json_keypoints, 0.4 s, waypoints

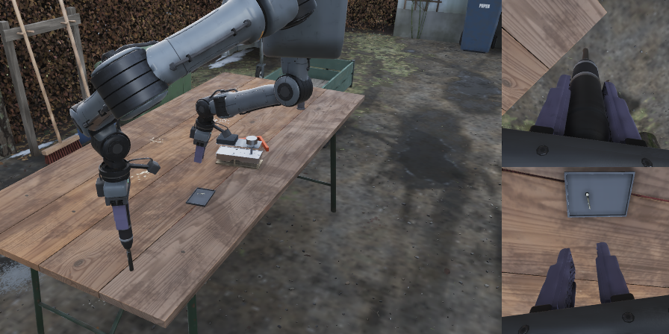R 361 -359 161, 20 0 -98, 0 100 0, 26. L 410 268 312, 0 0 -100, -26 97 0, 33. Base. Camera -2 1163 975, 10 -87 -48, -99 -11 0
{"right": {"points": [336.5, -359.0, 278.4, 361.1, -382.1, 160.9, 361.0, -336.2, 160.9]}, "left": {"points": [409.9, 268.3, 431.6, 402.8, 293.6, 311.5, 416.6, 242.3, 311.6]}, "base": [0.0, 0.0, 0.000]}

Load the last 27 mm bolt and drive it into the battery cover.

{"right": {"points": [368.1, -378.2, 214.7, 393.8, -400.9, 97.4, 393.3, -355.0, 97.4]}, "left": {"points": [410.1, 268.4, 432.7, 407.3, 277.9, 312.7, 412.5, 258.2, 312.7]}, "base": [0.0, -0.2, 0.000]}
